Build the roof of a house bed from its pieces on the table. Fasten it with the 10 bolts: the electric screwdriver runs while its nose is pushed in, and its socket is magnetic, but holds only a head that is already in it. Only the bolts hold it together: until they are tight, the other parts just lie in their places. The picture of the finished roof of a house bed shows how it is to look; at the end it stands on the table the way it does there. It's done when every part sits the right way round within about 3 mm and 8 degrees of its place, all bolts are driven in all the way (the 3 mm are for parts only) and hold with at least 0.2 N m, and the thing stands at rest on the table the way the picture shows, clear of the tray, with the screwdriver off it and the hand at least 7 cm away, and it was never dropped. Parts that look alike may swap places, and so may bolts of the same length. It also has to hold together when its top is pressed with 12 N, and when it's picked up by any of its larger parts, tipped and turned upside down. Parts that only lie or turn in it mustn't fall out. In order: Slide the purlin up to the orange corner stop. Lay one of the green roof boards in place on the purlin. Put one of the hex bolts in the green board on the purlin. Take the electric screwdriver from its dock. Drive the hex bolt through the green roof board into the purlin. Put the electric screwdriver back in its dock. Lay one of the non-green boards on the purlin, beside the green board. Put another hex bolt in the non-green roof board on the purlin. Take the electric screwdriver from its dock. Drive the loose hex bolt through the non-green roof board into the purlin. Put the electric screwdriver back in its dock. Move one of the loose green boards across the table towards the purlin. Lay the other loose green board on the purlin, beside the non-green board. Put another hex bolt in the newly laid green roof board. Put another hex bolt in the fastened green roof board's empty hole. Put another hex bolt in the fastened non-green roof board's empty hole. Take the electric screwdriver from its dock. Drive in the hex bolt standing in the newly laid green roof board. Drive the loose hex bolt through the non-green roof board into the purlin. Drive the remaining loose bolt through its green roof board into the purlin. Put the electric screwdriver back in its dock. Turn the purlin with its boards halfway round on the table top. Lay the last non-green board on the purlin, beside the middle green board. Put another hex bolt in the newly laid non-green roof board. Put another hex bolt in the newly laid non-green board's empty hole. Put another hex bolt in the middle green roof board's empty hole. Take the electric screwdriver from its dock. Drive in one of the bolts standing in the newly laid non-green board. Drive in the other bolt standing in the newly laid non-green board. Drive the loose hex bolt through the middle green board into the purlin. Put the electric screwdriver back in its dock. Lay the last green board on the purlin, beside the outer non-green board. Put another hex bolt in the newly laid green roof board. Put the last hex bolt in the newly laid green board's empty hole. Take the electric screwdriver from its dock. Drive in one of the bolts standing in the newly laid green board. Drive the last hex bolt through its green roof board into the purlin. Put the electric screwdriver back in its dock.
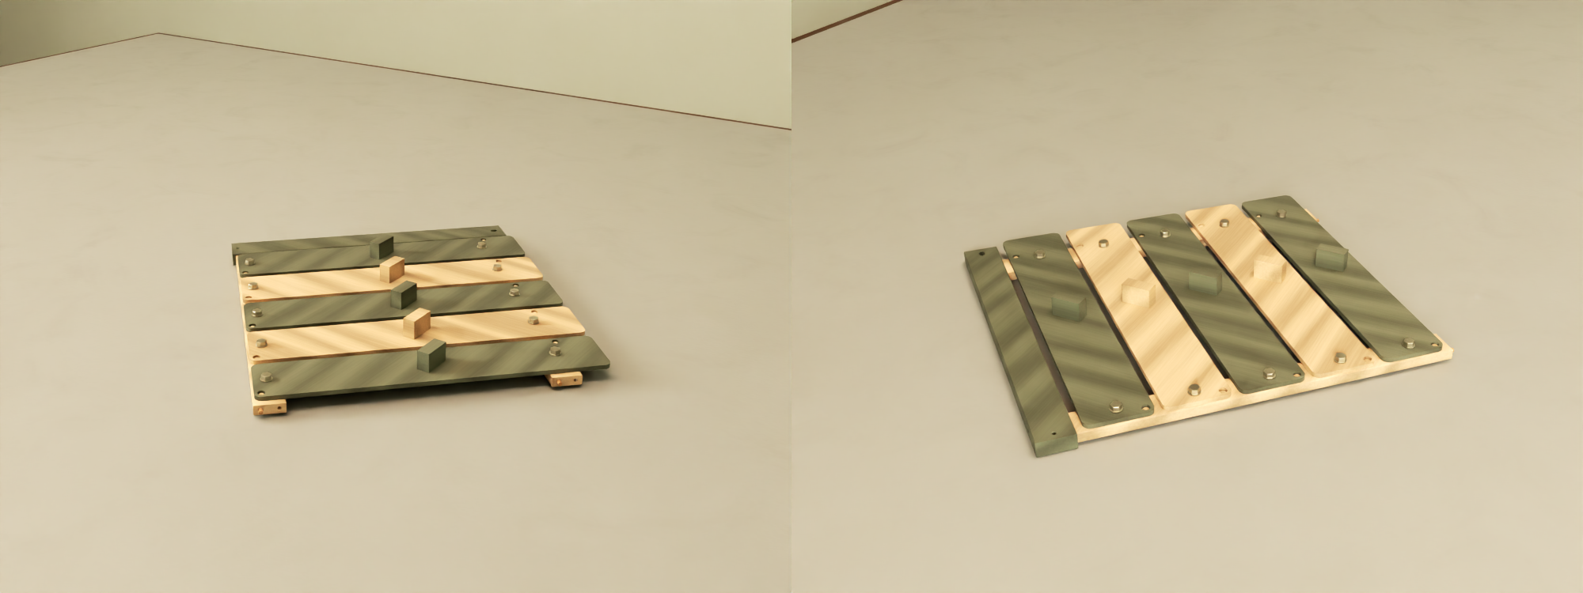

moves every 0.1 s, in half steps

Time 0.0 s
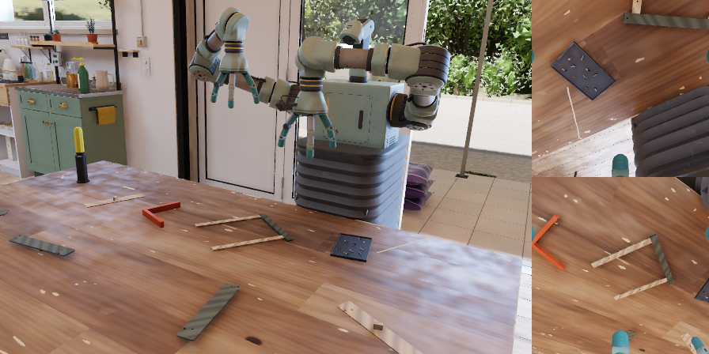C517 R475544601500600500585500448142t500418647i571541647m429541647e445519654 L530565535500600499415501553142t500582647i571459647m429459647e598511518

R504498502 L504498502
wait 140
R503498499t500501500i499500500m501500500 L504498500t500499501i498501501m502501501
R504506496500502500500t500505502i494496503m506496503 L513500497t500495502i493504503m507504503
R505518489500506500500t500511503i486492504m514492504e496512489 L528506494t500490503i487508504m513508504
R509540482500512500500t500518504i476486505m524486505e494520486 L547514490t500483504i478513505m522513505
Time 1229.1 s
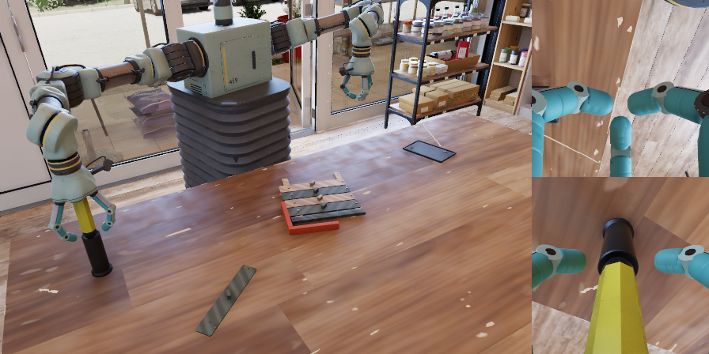C530 R396634437502600501544500410063t500461642i534520642m467520641e370574502 L579623594500600499407501537015t500515632i513492633m486492633e598562662

Rt500497502
Rt500500499
Rt500502498
Rt500502499
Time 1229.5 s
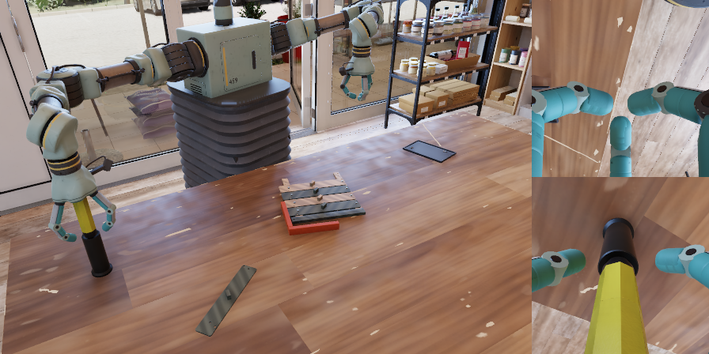C530 R396634437502600501544500410063t500461641i535520642m466520642e370574502 L579623594500600499407501537015t500515632i513492633m486492633e598562662

Rt500499500
Rt500499500
Rt500499500
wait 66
R500492502
R500484502
R500470502
R500454502
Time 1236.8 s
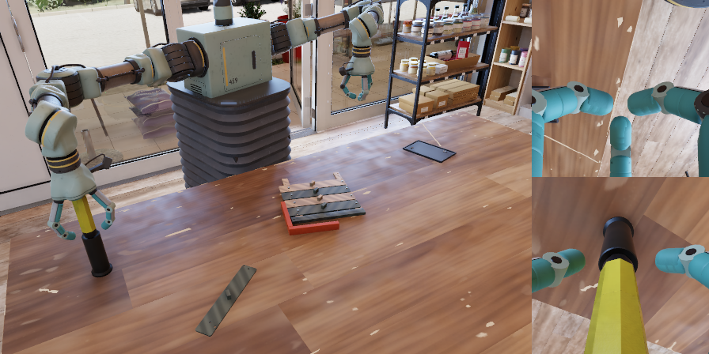C530 R396632437502600501544500410064t500460642i535520642m466520642e370574502 L579623594500600499407501537015t500515632i513492633m486492633e598562662

R500438502
R500426502
R498418502
R498416502
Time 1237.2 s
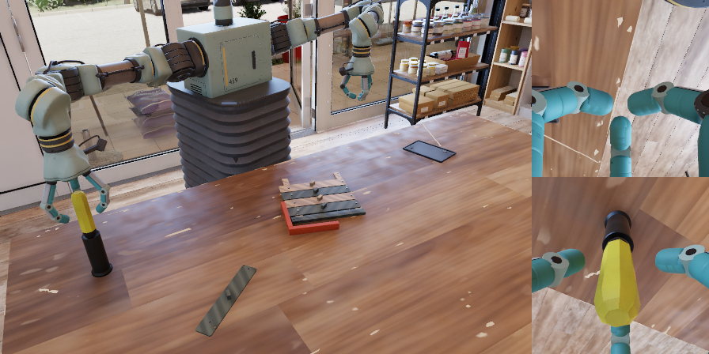C530 R396620437502600501544500410064t500460642i535520642m466520642e371571502 L579623594500600499407501537015t500515632i513492633m486492633e598562662

R500420504500496500500
R505426506500490500500
R511438511498474500500
R516456519498454500500
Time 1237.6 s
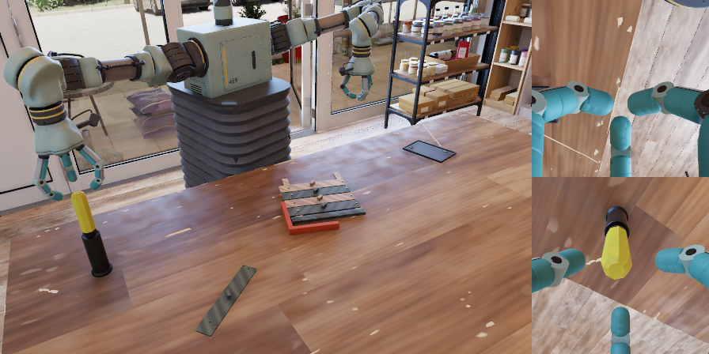C530 R397606437503600501550499414064t500460642i535520642m466520642e373566501 L579623594500600499407501537015t500515632i513492633m486492633e598562662

R525478528498430500500
R533496535498410500500
R538506539498398500500
R538510541498392500500e491502507
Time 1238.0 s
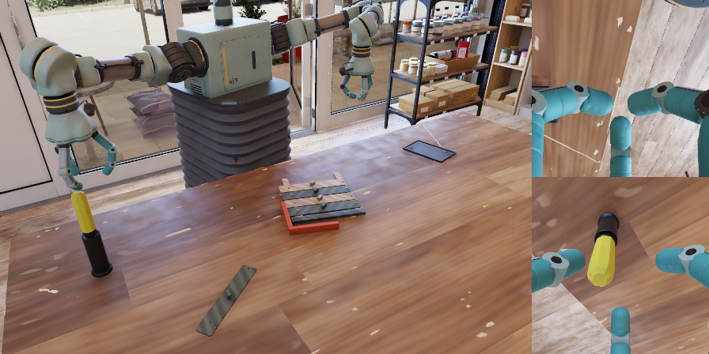C530 R403605443502600500587498451064t500460642i535520642m466520642e371566503 L579623594500600499407501537015t500515632i513492633m486492633e598562662

R540510540498390500500
R542510542498390500500
R544508542500390500500
R544508542500390498500
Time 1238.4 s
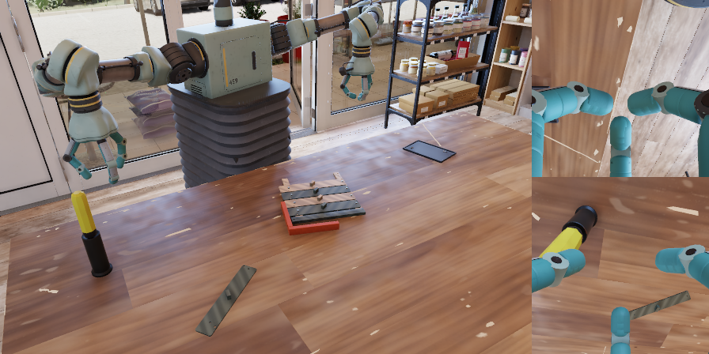C530 R410607450501600500598499521064t500460642i535520642m466520642e369567504 L579623595500600499407501537015t500515632i513492633m486492633e598563662

R544508540500390498500
R542510540498390498500
R540508540498390498500
R540508540498390500500
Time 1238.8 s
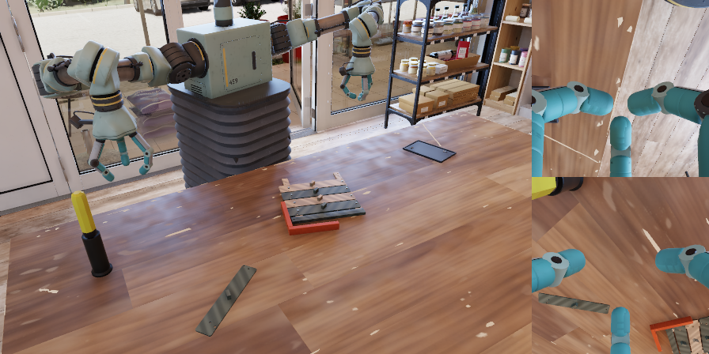C530 R418610457502600501559498581064t500460642i535520642m466520642e369568504 L579623594500600499407501537015t500515632i513492633m486492633e598563662

R540508542500390500500
R540510542500390500500
R542510542500390498500
R544508540498390498500
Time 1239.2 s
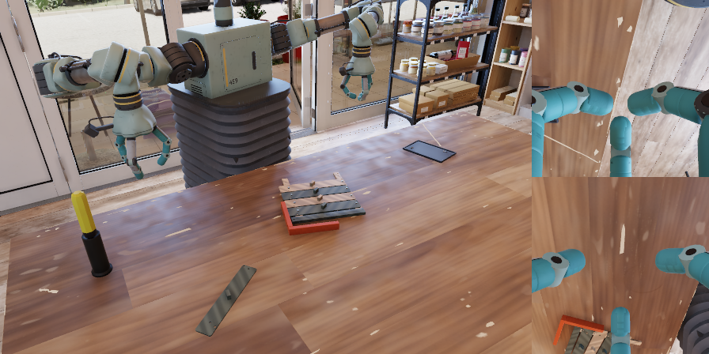C530 R426612464501600501491499600064t500460642i535520642m466520642e370568504 L579623594500600499407501537015t500515632i513492633m486492633e598563662

R544506538498392498500
R542506538500392498500
R542508538500390500500
R540508538500390500500
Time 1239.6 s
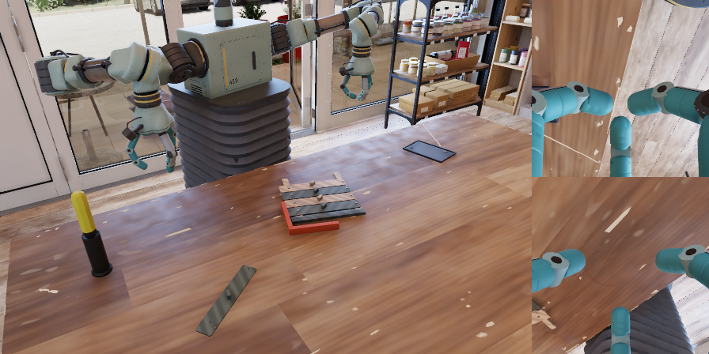C530 R434614471500600501428499569064t500460642i535520642m466520642e372566502 L579623595500600499407501537015t500515632i513492633m486492633e598563662

R542508540500390498500
R542506538500392498500
R544508538498390498500
R542510538498390498500
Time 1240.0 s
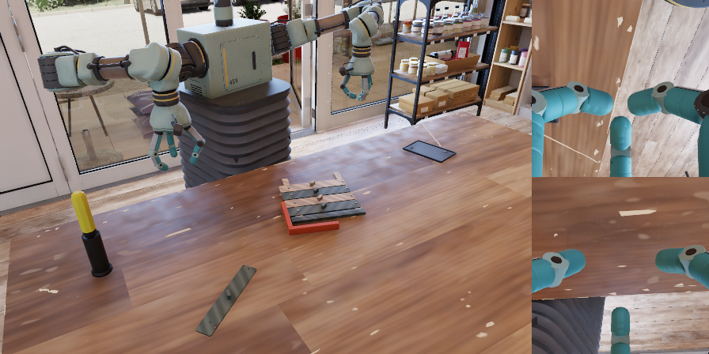C530 R442616478500600501400500504064t500460642i535520642m466520642e376563500 L579623595500600499407501537015t500515632i513492633m486492633e598563662

R542510540500390500500
R542510540500392500500
R542508540500392500500
R540510540500390498500
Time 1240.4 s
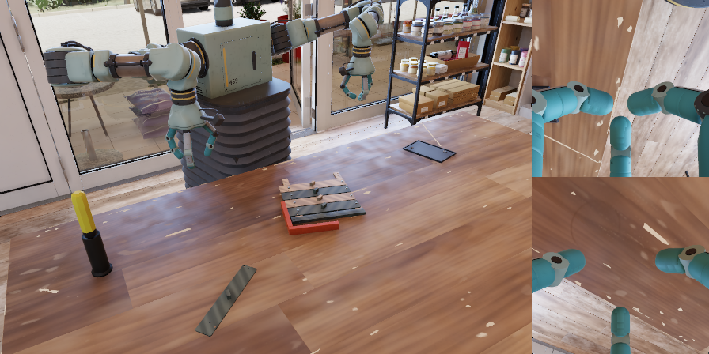C530 R451618485499600500422499437064t500460642i535520642m466520642e382560497 L579623595500600499407501537015t500515632i513492633m486492633e598563662

R540510540500390498500
R540510540500390500500
R542508540500390500500
R542508538500390500500
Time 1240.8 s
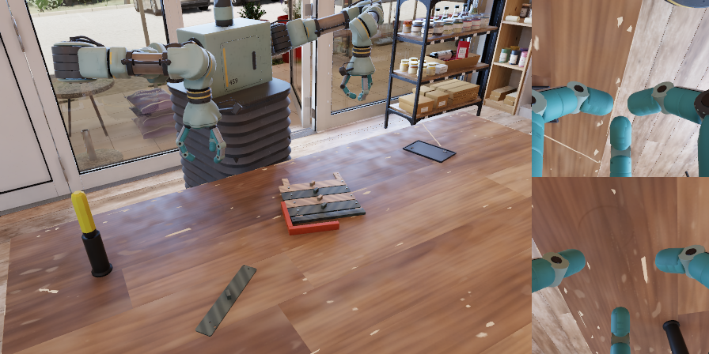C530 R459620492499600499483499401064t500460642i535520642m466520642e389556494 L579623595500600499407501537015t500515632i513492633m486492633e598563662

R540508536500396500500e547476486
R535508533500406500500
R529506527502424500500
R520504518502446500500
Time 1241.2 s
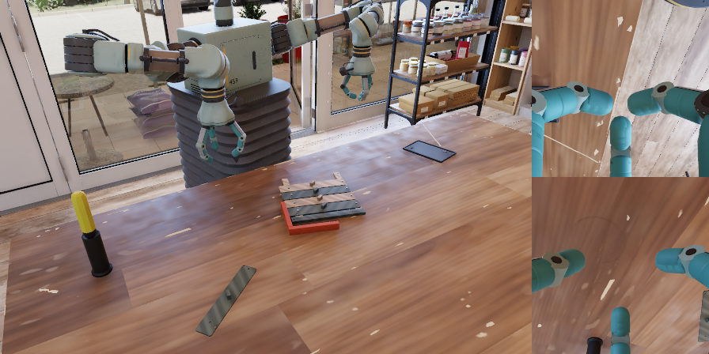C530 R466622499499600499544500410064t500460642i535520642m466520642e397552491 L579623595500600499407501537015t500515632i513492633m486492633e598563662

R511502511500468498500
R503500506500486498500
hold
hold
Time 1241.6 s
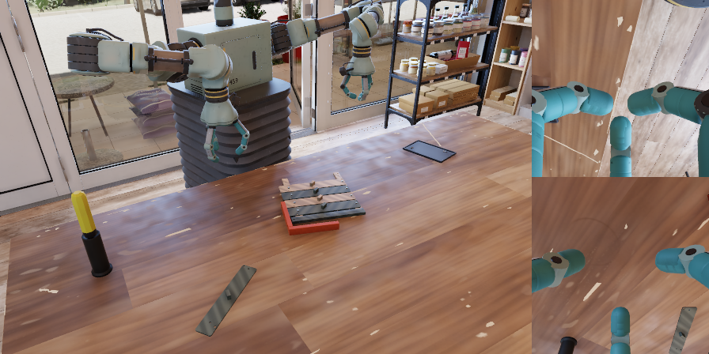C530 R468623500500600500557500418064t500460642i535520642m466520642e398552491 L579623595500600499407501537015t500515632i513492633m486492633e598563662

hold
hold
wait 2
B499498503
B495493513
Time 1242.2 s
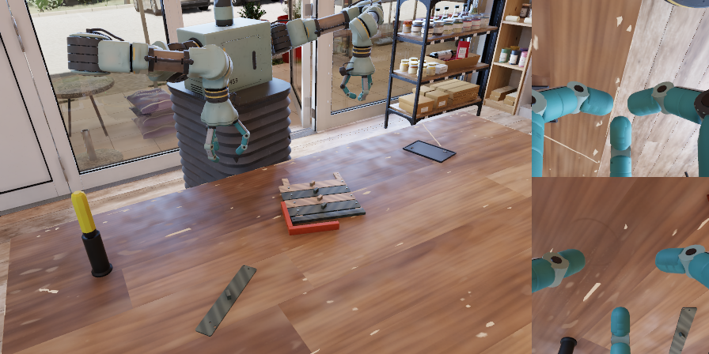C530 R468623500500600500557500418064t500460642i535520642m466520642e398552491 L579623595500600499407500536015t500515632i513492633m486492633e598563663

B490486528
B485478542
B481471554
B478465563
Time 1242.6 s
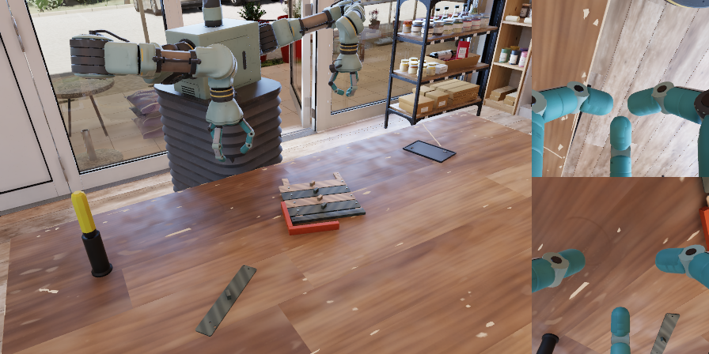C530 R472623500500600500568500426064t500460642i535520642m466520642e402552483 L568623610500600499403500523015t500515632i513492633m486492633e581562677

B476462570
B476460574
B476460575
B476461572
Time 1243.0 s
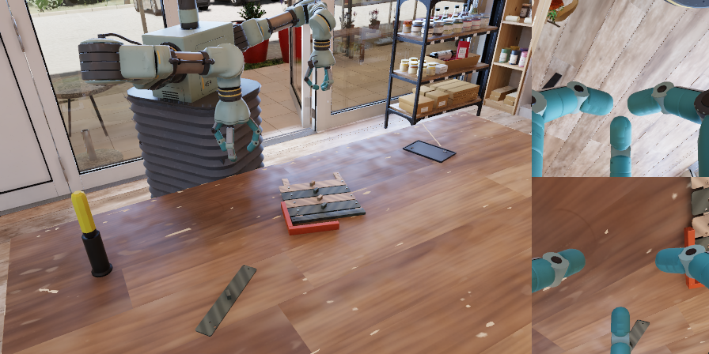C530 R477623501500600500582500443064t500460642i535520642m466520642e414552469 L547623628501600499400501502015t500515632i513492633m486492633e546563697

B478465566
B481470557
B484476546
B488483532
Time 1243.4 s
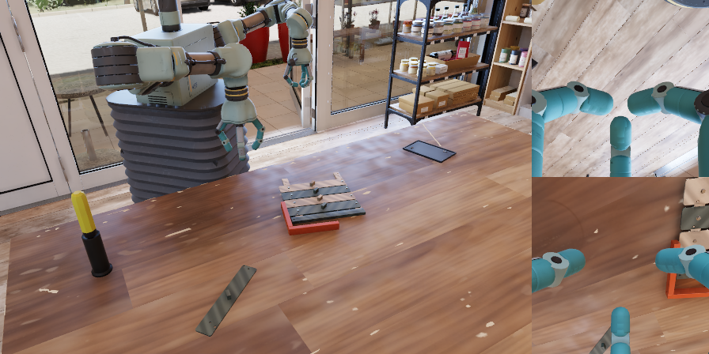C530 R481623502500600500590500456064t500460642i535520642m466520642e425552460 L530623639501600499401501486015t500515632i513492633m486492633e516563707

B494491517
hold
hold
hold
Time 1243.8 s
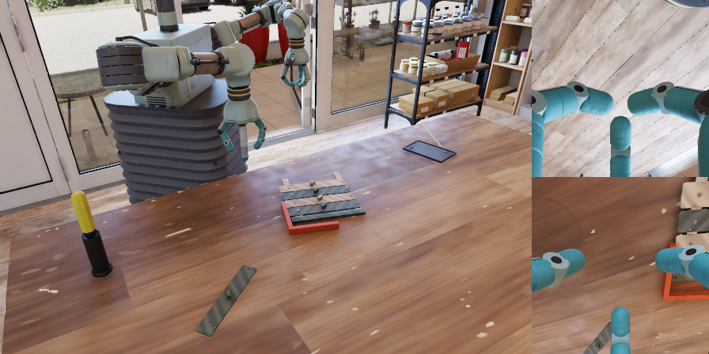C530 R482623502500600500591500458064t500460642i535520642m466520642e427552459 L529623640501600499401500484015t500515632i513492633m486492633e511563708

hold
hold
hold
hold
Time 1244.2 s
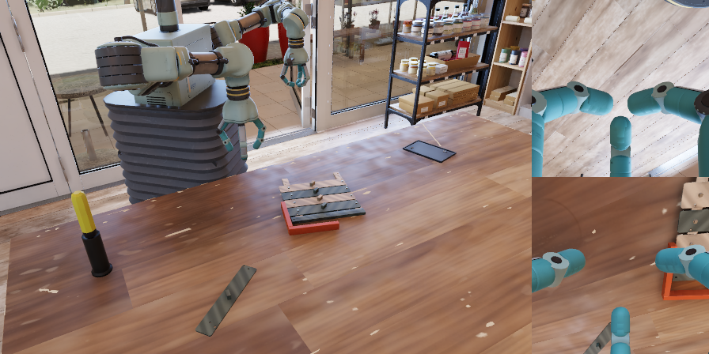C530 R481623502501600500591500458064t500460642i535520642m466520642e426552459 L528623640501600499401501484015t500515632i513492633m486492633e511563708

hold
hold
hold
hold
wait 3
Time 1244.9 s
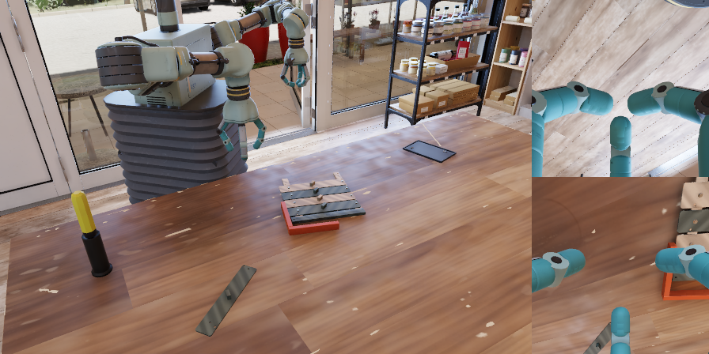C530 R482623502500600500591500458064t500460642i535520642m466520642e426552459 L528623640501600499401501484015t500515632i513492633m486492633e511563708

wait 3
R498498500500502500500
R498498496500510500500
R497500492500522500500
R496502482500544500500
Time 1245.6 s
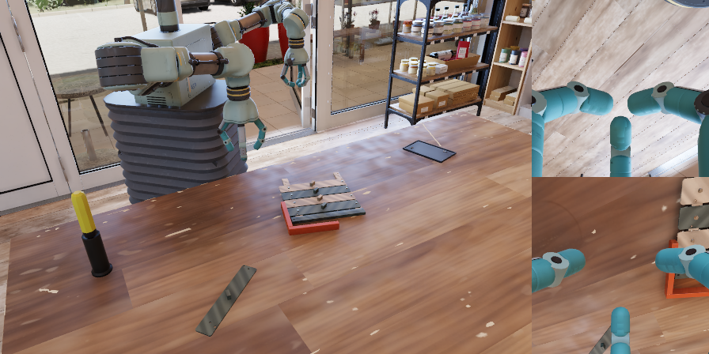C530 R482623502500600500588500452064t500460642i535520642m466520642e426553459 L528623640501600499401501484015t500515632i513492633m486492633e511563708

R495504472500566500500
R493504465500586500500
R492506459500598500500
R492506459500606500500
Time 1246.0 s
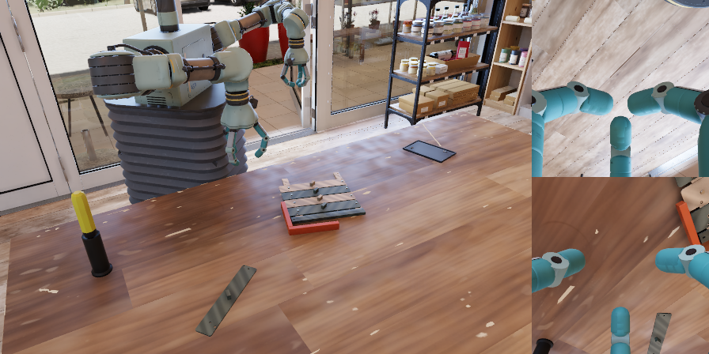C530 R481624495500600500553500415064t500460642i535520642m466520642e422556457 L528623640501600499401501484015t500515632i513492633m486492633e511563708

R492508459500608500500t500501500
R492508459500606500500e475518494
R492508457500606498500
R492506457498606498500
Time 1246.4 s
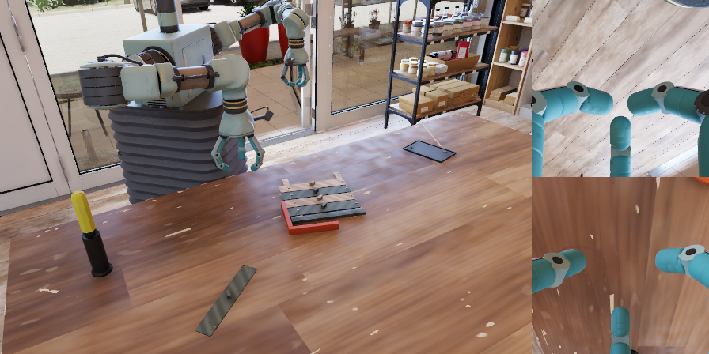C530 R480626488500600500495500400063t500461642i535520642m466520642e416561456 L528623640501600499401501484015t500515632i513492633m486492633e510563708

R492504459498606500500
R492506459500606500500
R492508459500608500500
R492508457500608500500e484512496
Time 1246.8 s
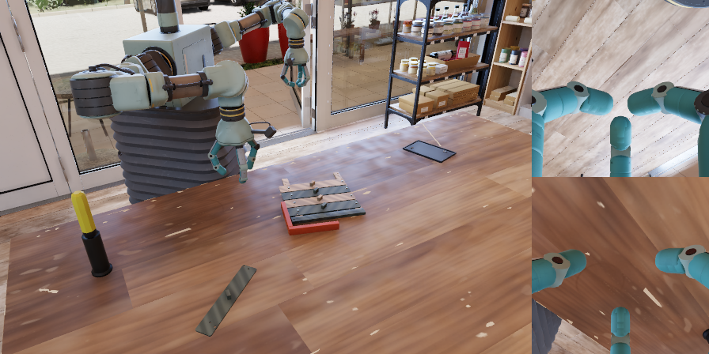C530 R478628478500600500426500433063t500461642i535520642m466520642e412565455 L528623640501600499401501484015t500515632i513492633m486492633e510563708

R492508455500606500500i499499500m501499500
R492508457500606500500t500500499i499499499m500500499
R492510457500606500500
R492508459500606500500m500500499
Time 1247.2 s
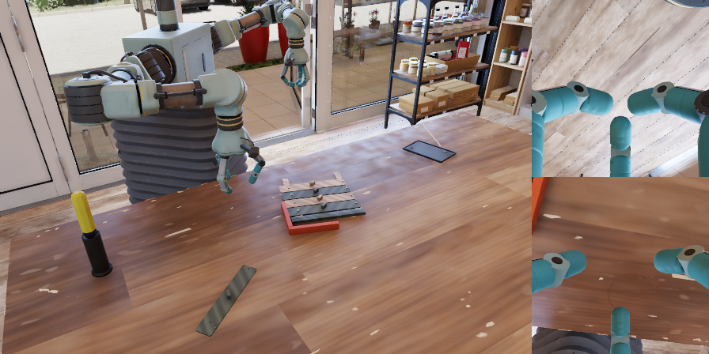C530 R477630470500600500400500497062t500461641i534519641m466520641e408568454 L528623640501600499401501484015t500515632i513492633m486492633e511562708

R492506461500606500500
R492506461498606500500
R492506459498608500500
R492506459500608500500
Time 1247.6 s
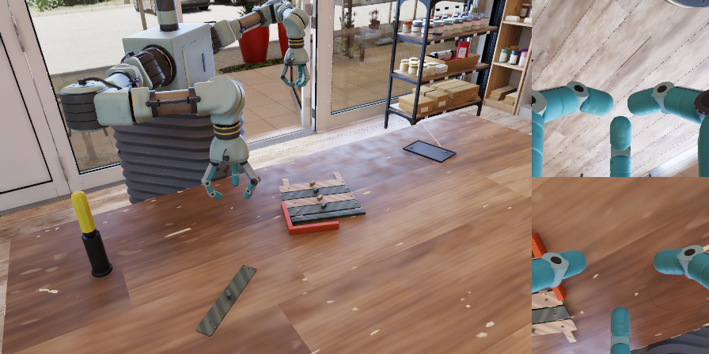C530 R475632462500600500421500562062t500461641i534519641m466519641e406571454 L528623640501600499401501484015t500515632i513492633m486492633e511562708

R494506458500606500500
R494508458500606500500e498502500
R494508458500606500500
R492508459500606500500
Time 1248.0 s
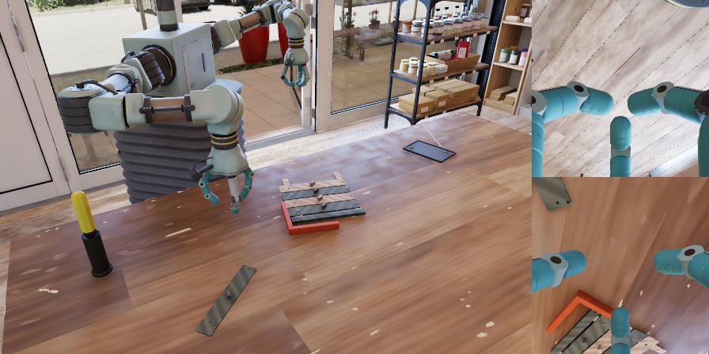C530 R474634454500600501480499598062t500461641i534519641m466519641e404572454 L528623640501600499401501484015t500515632i513492633m486492633e511562708

R492506459498606500500
R492506459498608500500
R492506461500608500500
R492508461500606500500
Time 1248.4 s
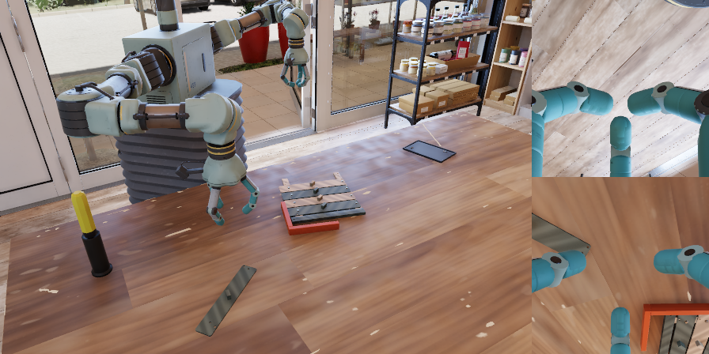C530 R473635447500600500540500592062t500461641i534519641m466519641e403574454 L528623640501600499401501484015t500515632i513492633m486492633e511562708

R494506458500606500500t500501500i499500500m501499500
R494506458500606500500t500501499i499500499m501500499
R494506458500608500500
R492504459498606500500i500500499m500500499e510498499
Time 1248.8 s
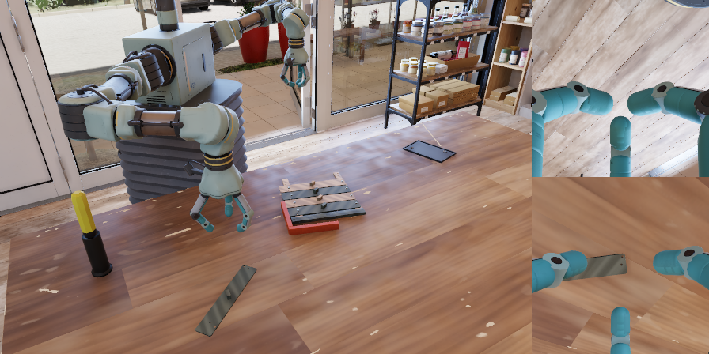C530 R473637438500600501593500536060t500462640i533519640m467519640e404575454 L528623640501600499401501484015t500515632i513492633m486492633e511562708

R492504459498604500500
R493502465500596500500
R493504471500582500500
R496502478500560500500
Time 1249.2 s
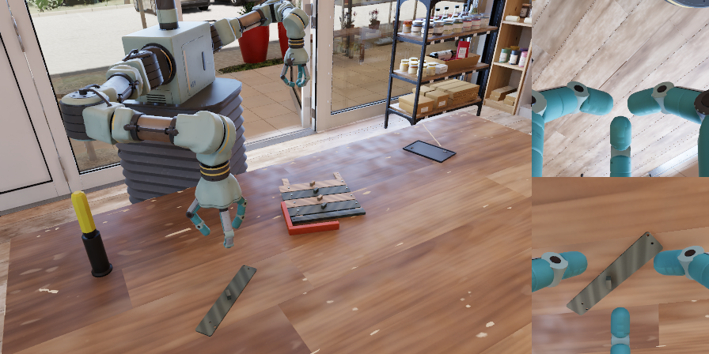C530 R472639431500600501597500474060t500462640i533519640m467519640e405575454 L528623640501600499401501484015t500515632i513492633m486492633e511562708

R497500486498538500500
R497498494498520500500
hold
hold
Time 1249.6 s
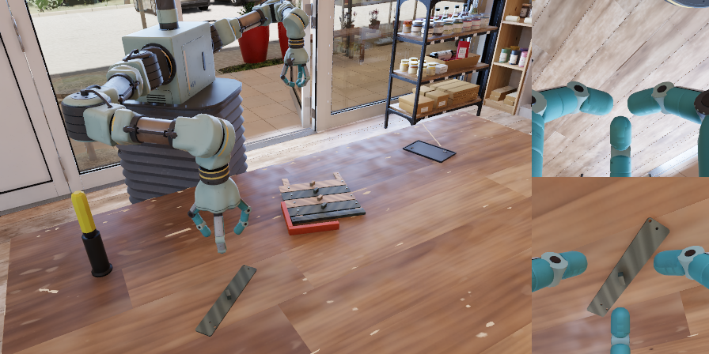C530 R471639428500600500590500457060t500462640i533519640m467519640e405575453 L528623640501600499401501484015t500515632i513492633m486492633e511562708

hold
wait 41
Rt500501499i499500499m501500499
R498498500500494500500
R500500496500486500500t500501499i498499498m502499498
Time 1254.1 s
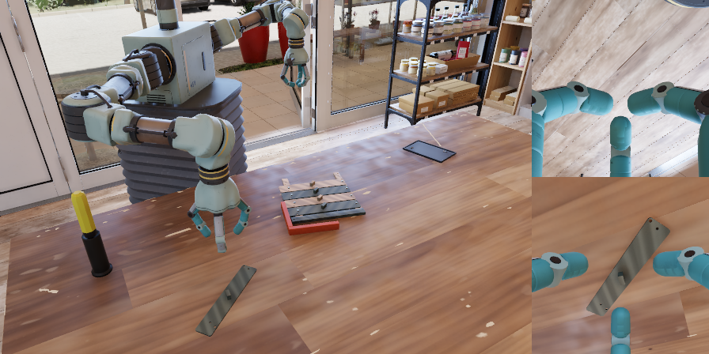C530 R471639428500600500591500460058t500463639i532519639m468519639e405575454 L528623640501600499401501484015t500515632i513492633m486492633e511562708

R499504492500470500500t500501500i498498499m503498499
R501508490500456500500t500505499i493496498m507495498
R501512486500442500500t500511496i487492495m513492495
R502512484500434500500t500513494i484491492m516491492
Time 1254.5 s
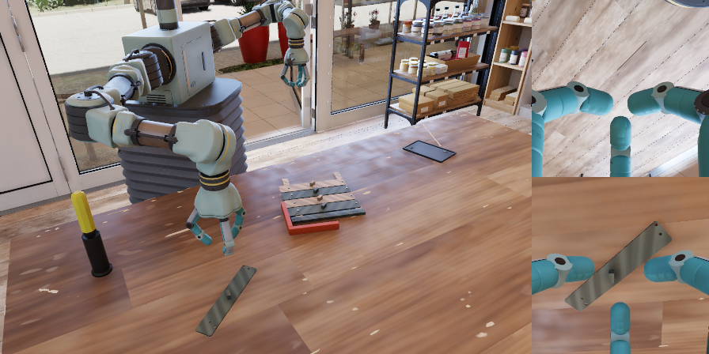C530 R472641426500600500599501489038t500471636i523513635m477513635e407576453 L528623640501600499401501484015t500515632i513492633m486492633e511562708

R502514482500428500500t500511494i487492492m513493492
R502514484500428500500t500495499i506503499m494504499
R500514484500426498500t500493501
R500512484500426498500t500496500i508505502m491505502
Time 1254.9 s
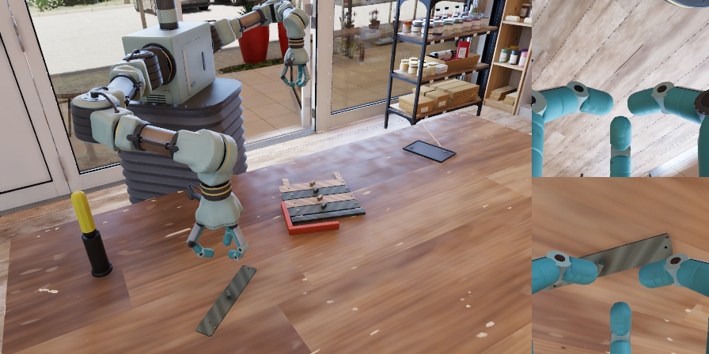C530 R472645422500600500593500536039t500471634i523513632m477514632e409576453 L528623640501600499401501484015t500515632i513492633m486492633e511562708

R500512482500426500500
R500514482500426500500t500499499i499500500m501499500
R500514482500426500500t500501500i499499500
R500514484500428500500t500504500
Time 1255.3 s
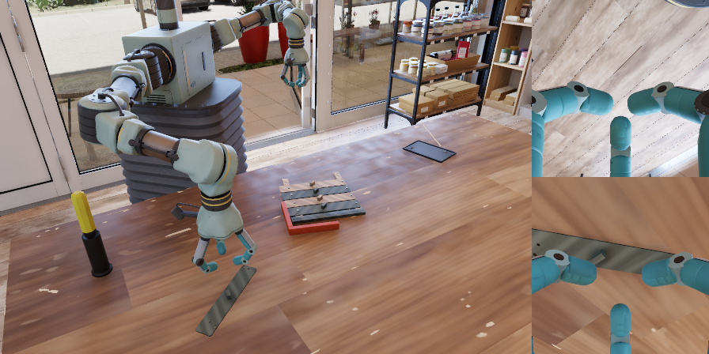C530 R472648418500600501566500575039t500471633i523513632m477513632e412577453 L528623640501600499401501484015t500515632i513492633m486492633e511562708

R502514484500428500500t500508498i494496497m506497497
R502514484498426500500t500510496i490494494m510494494
R502514484498426498500t500511495i487493492m513493492e526500502
R500514484500426500500t500510495i488493493m512493493 Le502500498
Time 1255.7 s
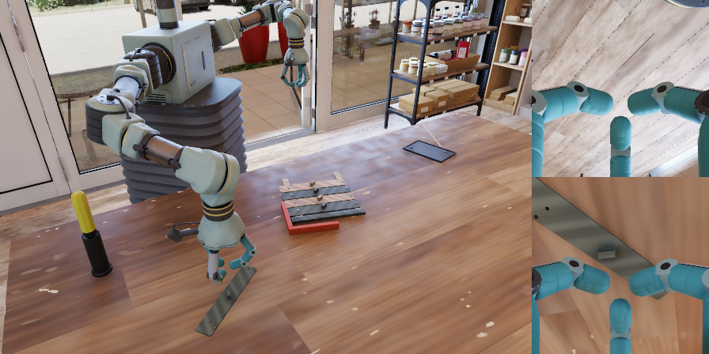C530 R473651415499600500524500597014t500484628i513507626m487507626e416578454 L528623640501600499401501484015t500515632i513492633m486492633e511561708

R502512484500428500500t500507498i492496497m507496497e528500501
R500518484500428500500t500505500i495497500m504497500
R500514484500436498500t500493506i508505509m492505509
R499528490500448498500m492505508
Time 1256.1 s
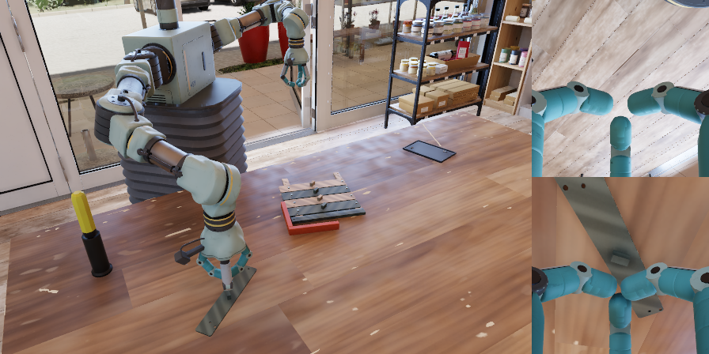C530 R473655411499600501480499598011t500485630i511506629m489507629e420579454 L528623640501600499401501484015t500515632i513492633m486492633e511561708

R497538494498464500500i508505506
R498542498498478500500
R498536500
R498528500
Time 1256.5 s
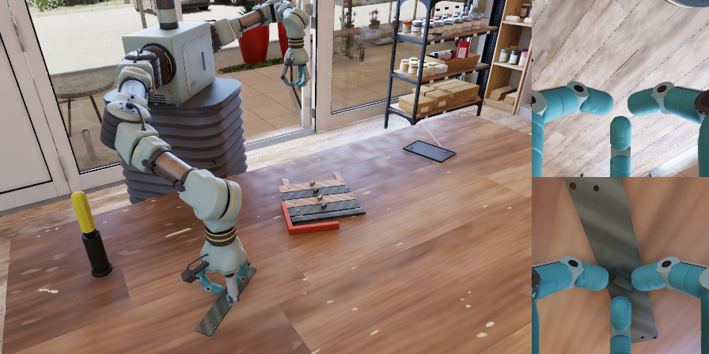C530 R473663410499600500467500594022t500481633i516509633m484509632e422582454 L528623640501600499401501484015t500515632i513492633m486492633e511561708

R500516500
R500508502
hold
hold
hold
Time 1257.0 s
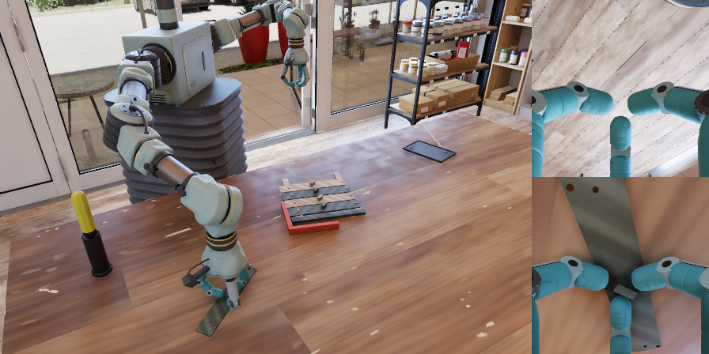C530 R473665410499600500467500594022t500481633i516509633m484510632e423584455 L528623640501600499401501484015t500515632i513492633m486492633e511561708

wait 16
R498498502
R500500502
R500500502
R500500502
hold
